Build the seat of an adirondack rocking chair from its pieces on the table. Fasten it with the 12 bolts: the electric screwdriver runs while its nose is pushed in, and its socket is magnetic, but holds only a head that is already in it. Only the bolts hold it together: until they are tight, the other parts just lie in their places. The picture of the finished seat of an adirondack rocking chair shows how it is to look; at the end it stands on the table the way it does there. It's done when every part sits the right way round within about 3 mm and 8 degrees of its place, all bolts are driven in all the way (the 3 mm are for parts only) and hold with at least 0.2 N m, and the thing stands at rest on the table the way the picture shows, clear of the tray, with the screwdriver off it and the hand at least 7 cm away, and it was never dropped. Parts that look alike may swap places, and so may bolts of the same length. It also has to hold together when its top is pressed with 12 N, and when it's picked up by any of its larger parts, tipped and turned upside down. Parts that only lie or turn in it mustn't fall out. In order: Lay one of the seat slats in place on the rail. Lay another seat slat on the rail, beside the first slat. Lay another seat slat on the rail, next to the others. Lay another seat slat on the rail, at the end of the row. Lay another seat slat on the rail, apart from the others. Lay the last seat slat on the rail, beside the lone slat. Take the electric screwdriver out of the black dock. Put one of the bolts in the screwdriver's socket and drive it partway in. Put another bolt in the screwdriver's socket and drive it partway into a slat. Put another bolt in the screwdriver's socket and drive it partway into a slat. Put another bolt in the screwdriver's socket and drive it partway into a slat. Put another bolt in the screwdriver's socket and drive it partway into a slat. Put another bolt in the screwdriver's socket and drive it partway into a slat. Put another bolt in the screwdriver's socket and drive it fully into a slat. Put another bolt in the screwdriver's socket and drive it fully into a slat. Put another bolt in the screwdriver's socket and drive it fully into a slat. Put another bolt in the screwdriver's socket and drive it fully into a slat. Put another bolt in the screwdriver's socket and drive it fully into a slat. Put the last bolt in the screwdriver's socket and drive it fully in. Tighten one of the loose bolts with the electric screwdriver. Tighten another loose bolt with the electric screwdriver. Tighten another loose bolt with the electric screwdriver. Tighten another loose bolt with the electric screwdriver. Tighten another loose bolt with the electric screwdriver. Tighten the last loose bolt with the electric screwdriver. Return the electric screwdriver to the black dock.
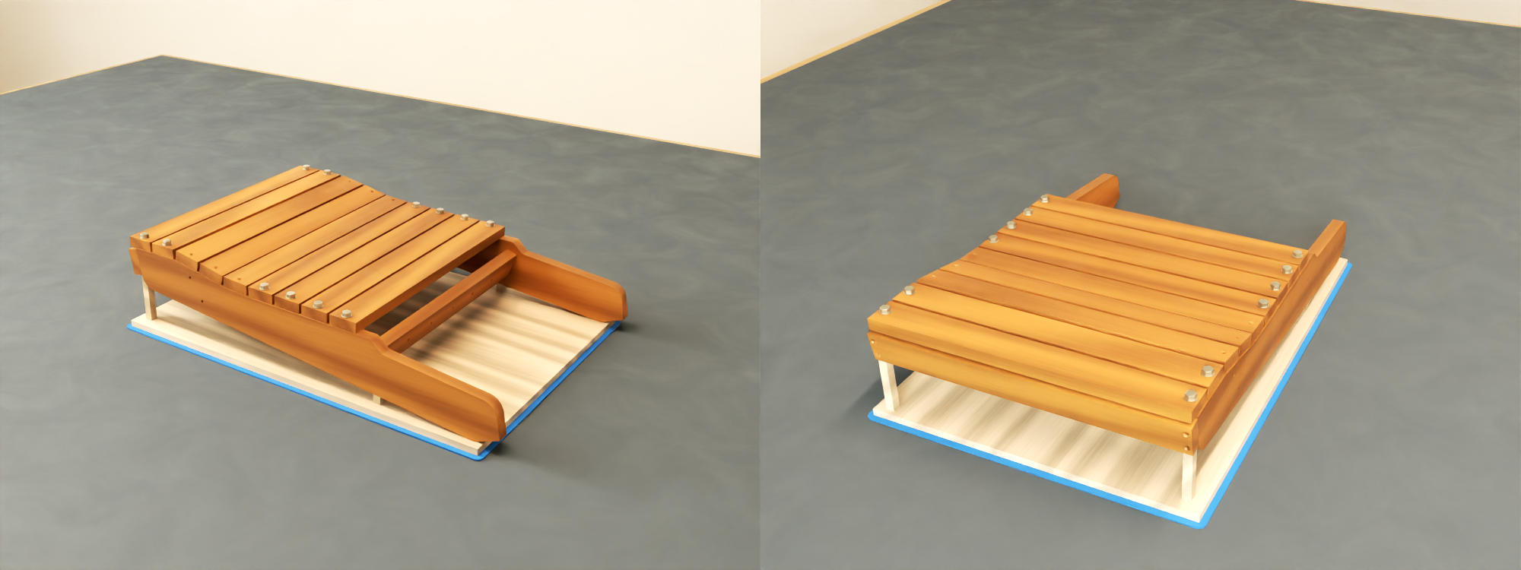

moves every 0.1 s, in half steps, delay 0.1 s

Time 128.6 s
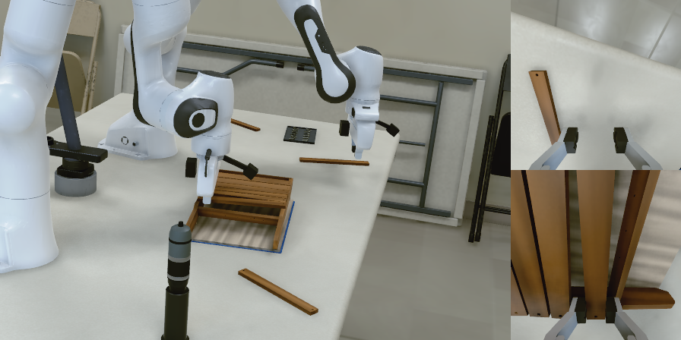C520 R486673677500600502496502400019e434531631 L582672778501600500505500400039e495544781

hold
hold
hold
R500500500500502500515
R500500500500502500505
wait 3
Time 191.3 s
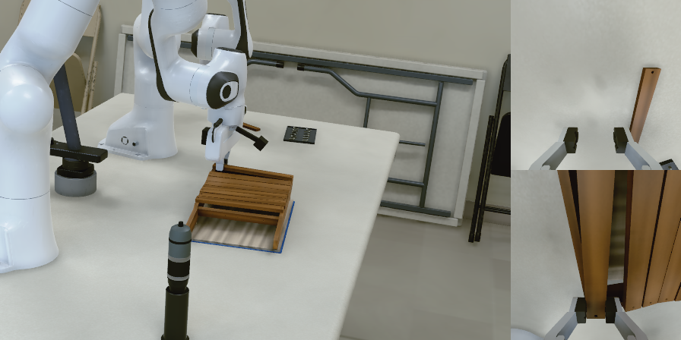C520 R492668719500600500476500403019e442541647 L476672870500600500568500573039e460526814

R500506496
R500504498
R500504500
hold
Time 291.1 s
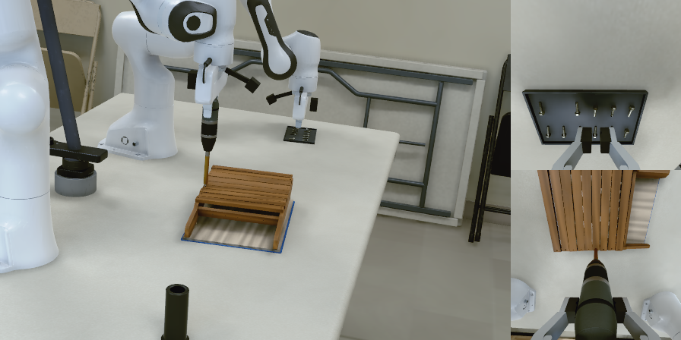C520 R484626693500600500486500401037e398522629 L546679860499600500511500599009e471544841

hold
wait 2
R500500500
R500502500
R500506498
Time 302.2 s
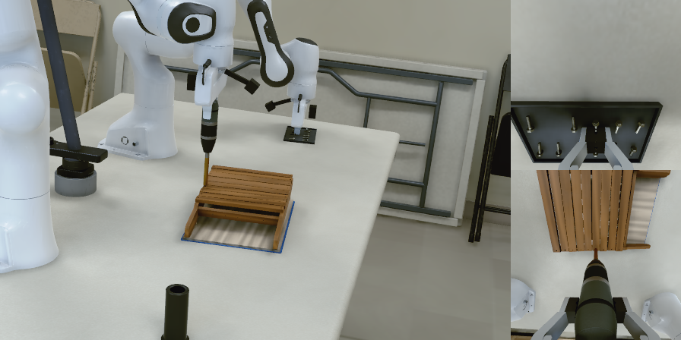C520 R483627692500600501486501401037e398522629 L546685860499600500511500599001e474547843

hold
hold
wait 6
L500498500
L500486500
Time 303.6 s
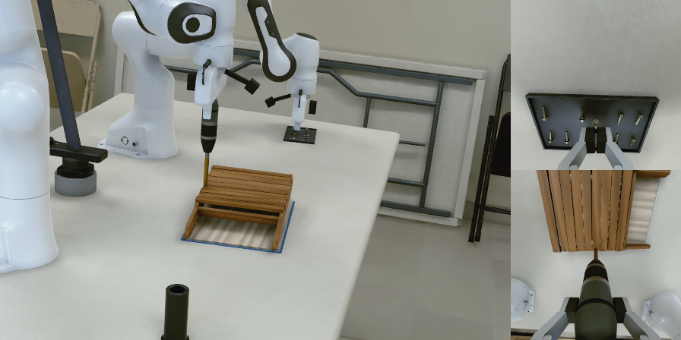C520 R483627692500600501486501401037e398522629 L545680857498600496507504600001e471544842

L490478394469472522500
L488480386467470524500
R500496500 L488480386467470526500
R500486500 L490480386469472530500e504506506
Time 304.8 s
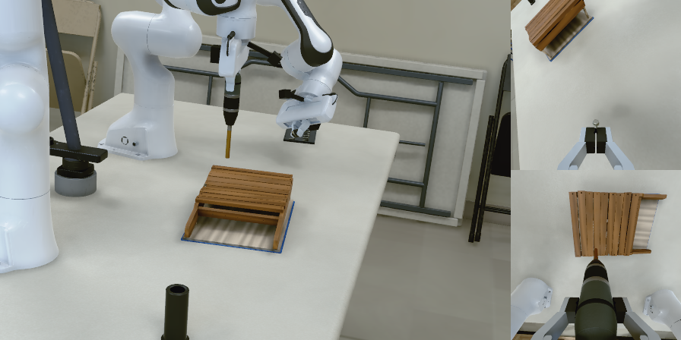C520 R497613705500600500486500401037e409523632 L540665787466564431434537566001e476546841

R572478572 L482478393476484539500
R572472570 L476478391476486541500
R572470568 L470476391476488541500
R570470568 L468476393478490541500e535546512
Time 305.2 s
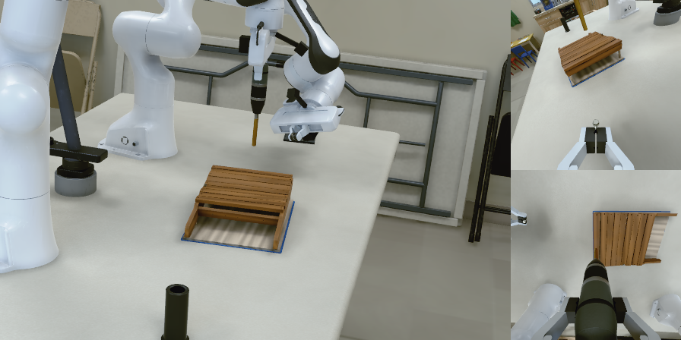C520 R512608720500600500486500401037e428530638 L537660763460540418418524552001e482553843

R563474561 L471480399480492539500
R551478547 L474484415484496531500
R536486532 L479488435487496525500
R519498519 L488492457491496518500
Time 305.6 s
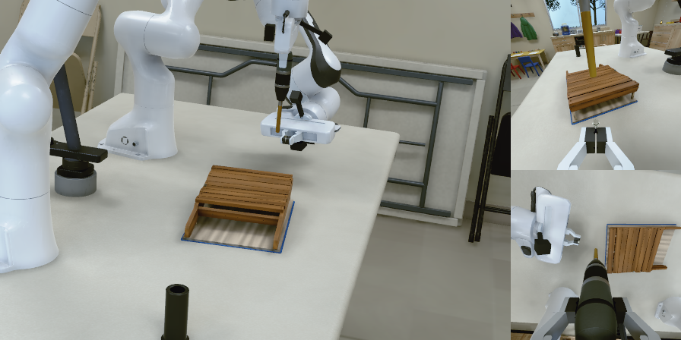C520 R526603733500600500486500401037e442541647 L530656742456516412411507545001e490562845

R507508510 L491494472493498512500
R502508502 L493496484496500506500
R500506500 L495498490498500504500
hold
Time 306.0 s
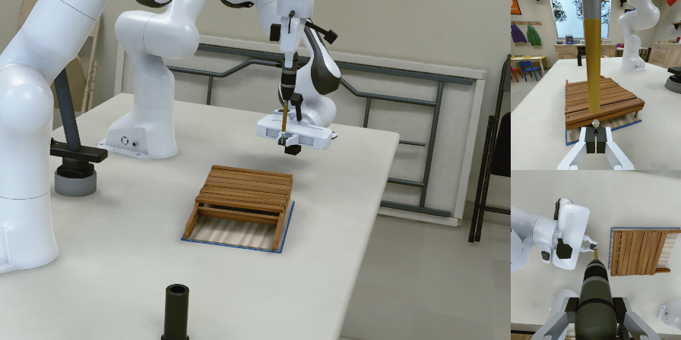C520 R528604736501600501487501401037e445544649 L528654736457507410410500544001e493566844

R500498500 L500500500
L500498500
L500500500
L500500500
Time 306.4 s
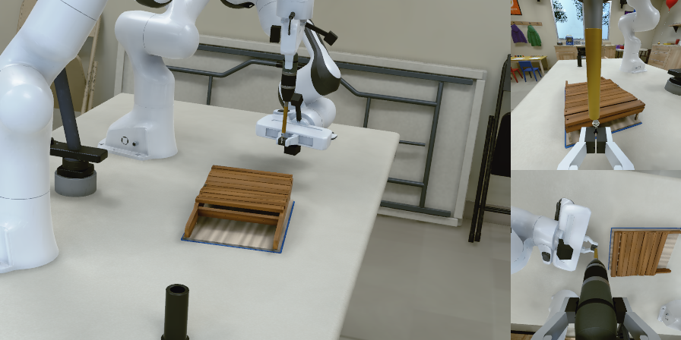C520 R528605735501600501487501401037e445544649 L528654735457507410410499543001e493566844

hold
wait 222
L500498500500500500509
L502496500
L504490502
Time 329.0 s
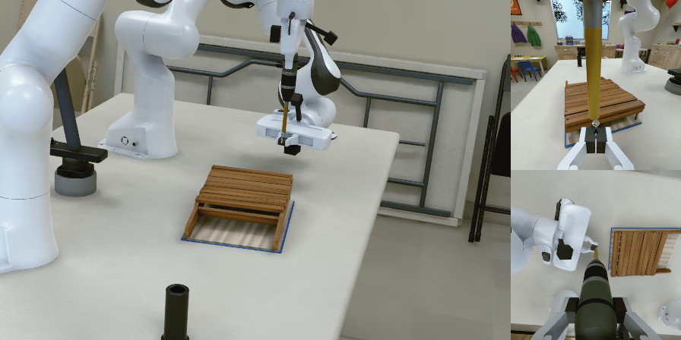C520 R529605735501600501487501401037e445544649 L528654735457507410410499543002e493566844

L504488502500500500509
L502490502
L500494500
L500494500
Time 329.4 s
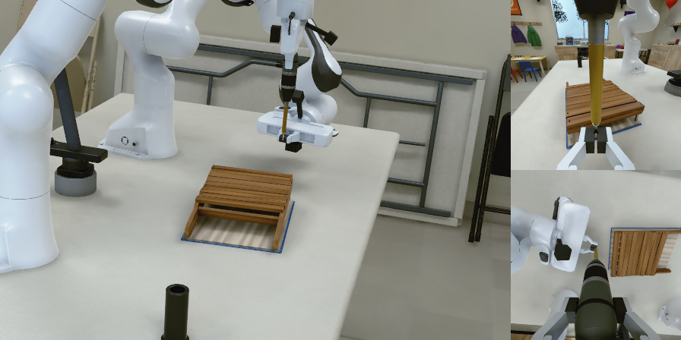C520 R529605735501600501487501401037e445544649 L528652735457507410410499544002e492565844

L500492500
L500488500
L500486500
L500486500498500500509e494500506
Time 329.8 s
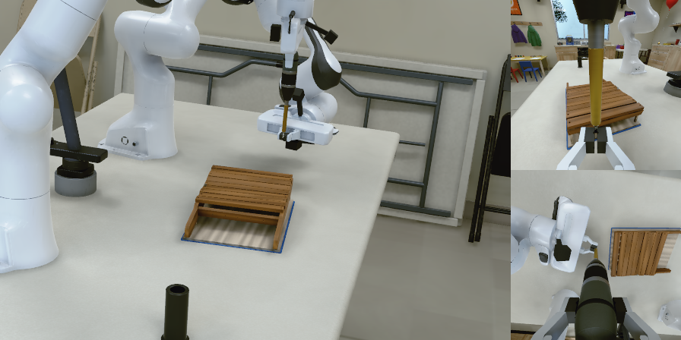C520 R529604735501600501487501401037e444543649 L528650735457507410410499543003e491563844

hold
hold
L500500500
L500504500
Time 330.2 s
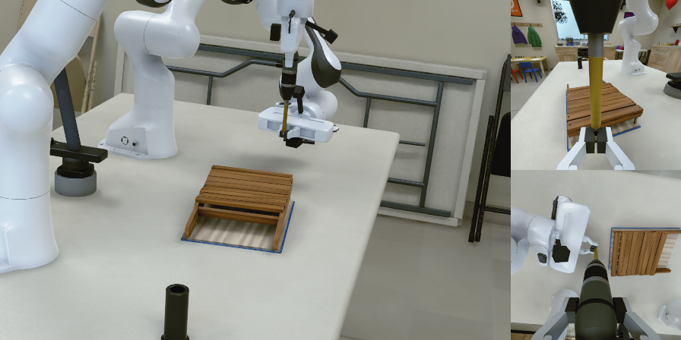C520 R529604735501600501487501401037e444543649 L528649735457506410410499543002e490563845

L500504500
hold
hold
hold
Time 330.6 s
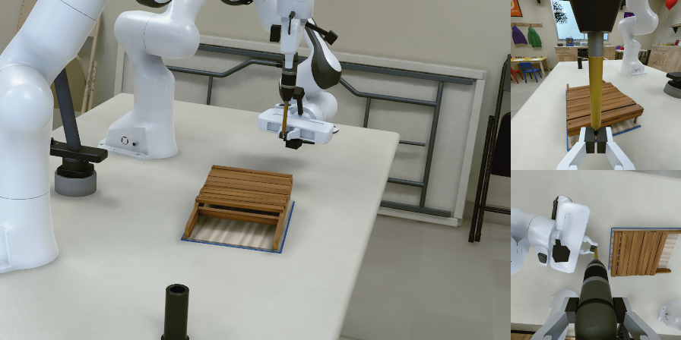C520 R529604735501600501487501401037e444544649 L528650735457506410410499543002e491564845

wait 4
L502500500500500500514
L502500500500500500512
hold
hold
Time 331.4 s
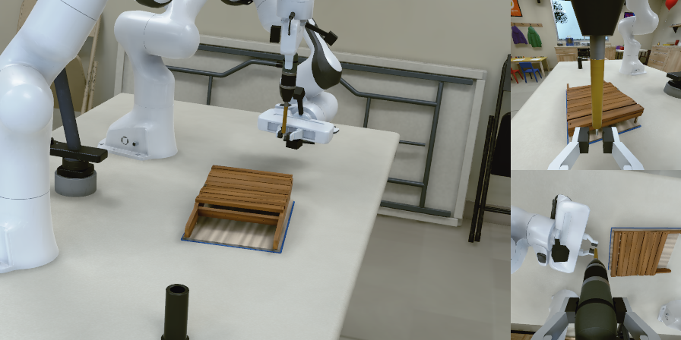C520 R528605735501600501487501401037e445544649 L529650735457506410410499544014e491564845

hold
hold
hold
hold
hold
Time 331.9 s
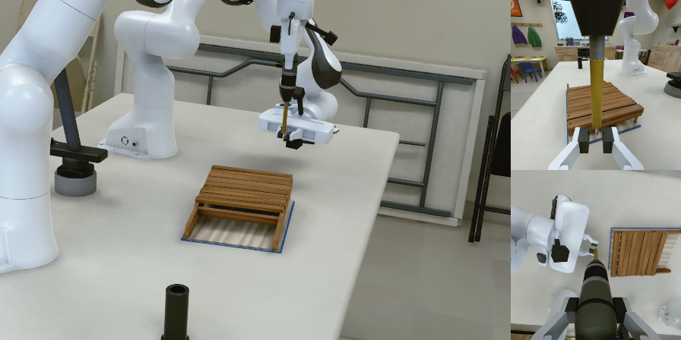C520 R529605735501600501487501401037e445544649 L529650735457506410410499543014e491564845

hold
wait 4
R496496494 L502500506
R491496484 L507500516
R482496471 L514500533502500498496
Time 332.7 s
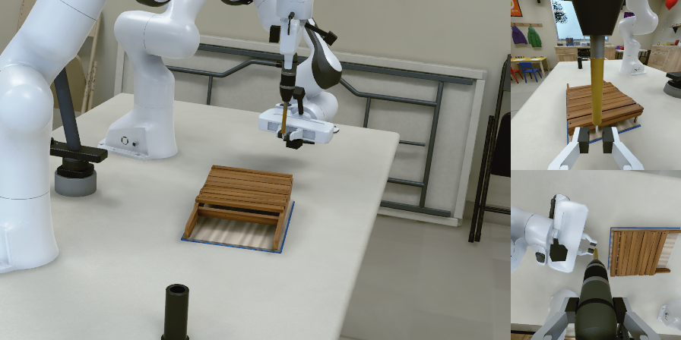C520 R528605735501600501487501401037e444543648 L529650736457506410410499543014e491564845

R468502456 L519504553504502492500
R453504444 L520512573509502482500
R441510435 L517520591515504471500e462466506
R434514431 L513524599518506463500
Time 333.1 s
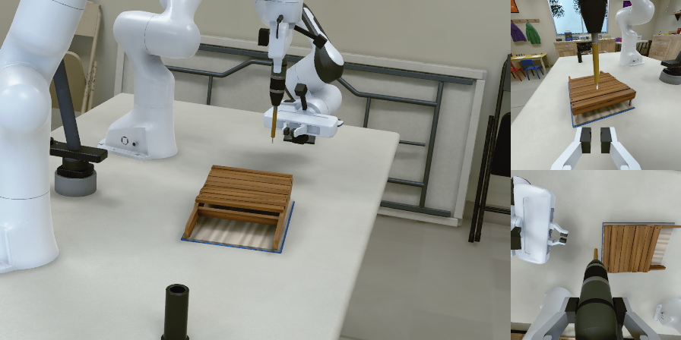C520 R520606724501600501487502401037e436535642 L533652749457515411411506544010e487560846

R434516431 L509526602520508459500
R434516429 L509526600520510459500
R432516429 L509526602522512461500e464464492
R430518432 L511524602522514461500
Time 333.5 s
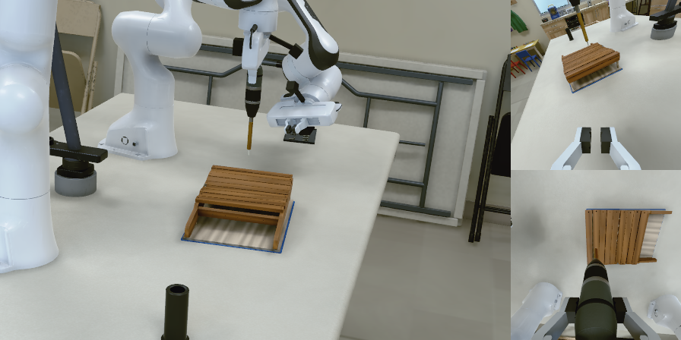C520 R505610709501600502487502401037e419526635 L535657771460540417418526552010e478552845

R430518432 L513524599524516461500
R432518433 L513524599524516463500
R439516439 L511524604524518463500e475476489
R447514449 L510526606524520465500
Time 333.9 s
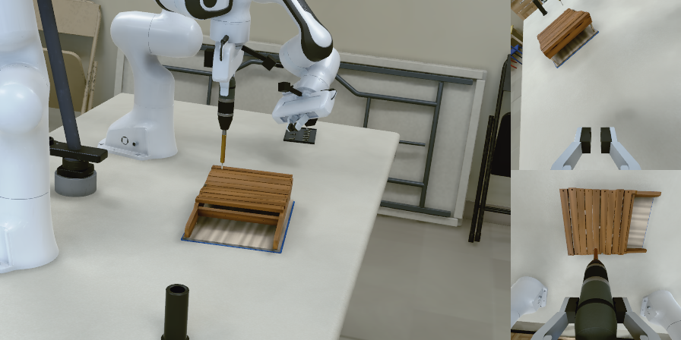C520 R490615695501600502486502401037e400522630 L538662794466563430434538566010e472545843

R460512460 L509526602526522467500
R475512475 L511524602526524467500
R489512489 L511524604526524469500e486490497
R498512496 L513524603527524471500
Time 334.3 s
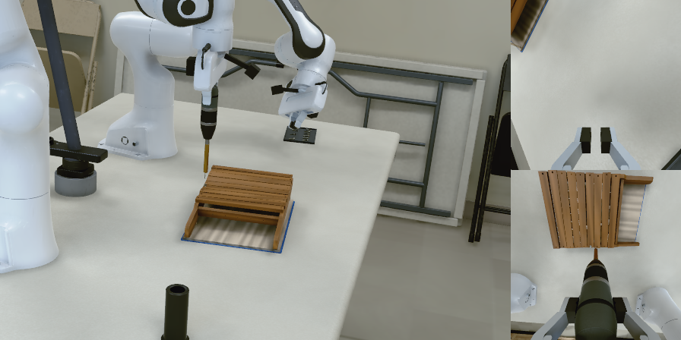C520 R483618687501600501486501401037e389522627 L540667816474582448457538582010e468542841

R500510498 L515526603529526470500
L515526603529526472500
R500500500 L513524603529528474500
L513524601531528476500e500508508
